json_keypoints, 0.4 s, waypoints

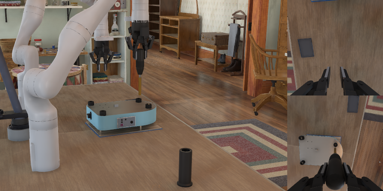R 525 59 309, 0 0 -100, 99 14 0, 37. L 437 405 201, 0 0 -100, -100 -1 0, 24. Camera -65 -1671 565, 32 92 -24, 94 -33 1
{"right": {"points": [524.8, 58.8, 428.9, 496.3, 54.9, 309.0, 552.9, 63.0, 308.9]}, "left": {"points": [436.5, 404.9, 321.3, 414.6, 404.9, 201.3, 458.7, 405.3, 201.4]}}

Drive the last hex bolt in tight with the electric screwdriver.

{"right": {"points": [533.4, -14.3, 434.8, 509.8, -17.4, 314.8, 556.8, -10.8, 314.7]}, "left": {"points": [436.5, 405.0, 321.4, 414.5, 405.0, 201.4, 458.7, 405.4, 201.5]}}
